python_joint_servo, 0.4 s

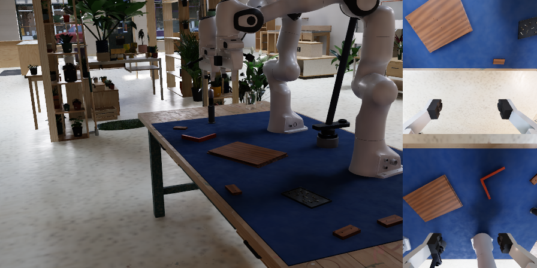R joints 7 -16 6 135 2 61 11, 506 -258 339, 0 0 -100, 0 -100 0, 80. L joints 18 -2 5 112 0 70 23, 565 142 393, -1 0 -100, 0 100 0, 80. Camera 1181 1678 610, -30 -92 -26, -95 32 -3
right.servo_j([0.114, -0.277, 0.105, 2.356, 0.033, 1.062, 0.200])
right.gripper.move(0.080)
left.servo_j([0.314, -0.031, 0.090, 1.947, 0.003, 1.226, 0.403])
left.gripper.move(0.080)

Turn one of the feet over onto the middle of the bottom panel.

right.servo_j([0.114, -0.264, 0.091, 2.359, 0.027, 1.045, 0.135])
right.gripper.move(0.076)
